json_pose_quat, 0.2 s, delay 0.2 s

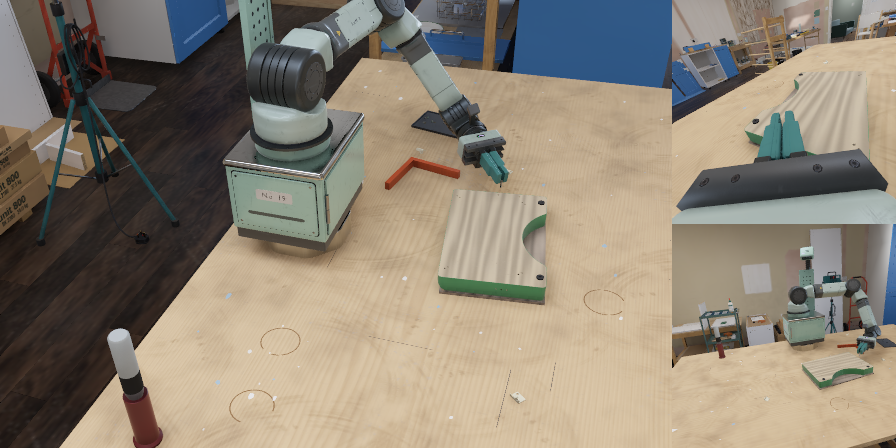R 382 202 847, 59 -78 -19, -80 -60 0, 6. Camera 557 -1236 1749, -30 76 -58, 94 34 -5
{"arm": {"position": [0.382, 0.202, 0.847], "rotation": [0.284, 0.689, -0.344, 0.572], "gripper": 0.006}}

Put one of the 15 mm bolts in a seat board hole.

{"arm": {"position": [0.379, 0.196, 0.833], "rotation": [0.285, 0.689, -0.345, 0.571], "gripper": 0.000}}
